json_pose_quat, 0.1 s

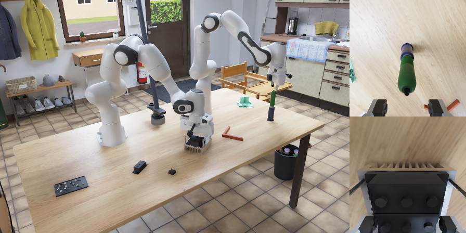R 439 3 74, 0 0 -100, -88 -48 0, 75. L 453 647 248, 0 0 -100, 87 -50 0, 49. Camera 1549 -870 845, -76 50 -41, 56 83 -3
{"right": {"position": [0.439, 0.003, 0.074], "rotation": [0.000, 0.860, -0.511, 0.000], "gripper": 0.075}, "left": {"position": [0.453, 0.647, 0.248], "rotation": [0.002, 0.866, 0.500, 0.000], "gripper": 0.049}}

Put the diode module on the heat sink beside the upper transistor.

{"right": {"position": [0.439, 0.000, 0.102], "rotation": [0.000, 0.853, -0.522, 0.000]}}
